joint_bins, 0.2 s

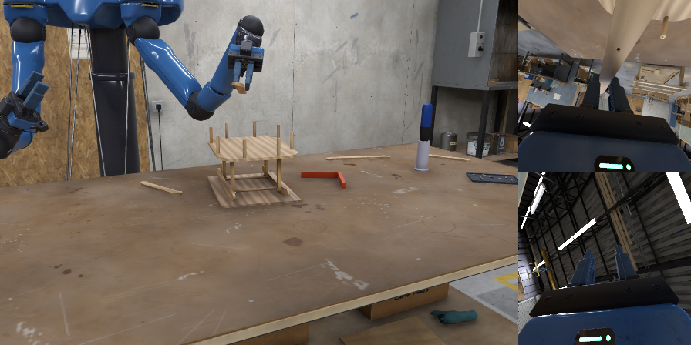R joints -19 31 63 141 -75 -53, 586 107 331, 0 65 76, -65 -58 49, 38. L joints 58 43 102 44 -107 -23, 511 621 326, 76 -3 -65, -6 99 -11, 20. Torso joints 568. Base. Camera 1684 775 406, -96 -9 -26, -9 100 0

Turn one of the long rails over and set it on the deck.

128 128 128 128 128 128 104 141 127 125 119 126 119 1 128 128 128 128
